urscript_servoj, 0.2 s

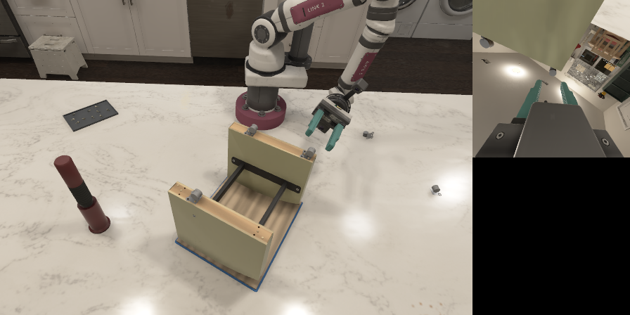R joints -55 51 138 -141 125 -56, 353 88 216, 88 -44 16, 47 81 -35, 39. Camera 796 -96 610, -69 2 -72, -1 100 4
servoj([-0.9549, 0.8834, 2.4040, -2.4657, 2.1864, -0.9793])
rq_move(130)

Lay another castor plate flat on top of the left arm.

servoj([-0.9892, 0.8654, 2.4026, -2.4290, 2.1792, -0.9934])
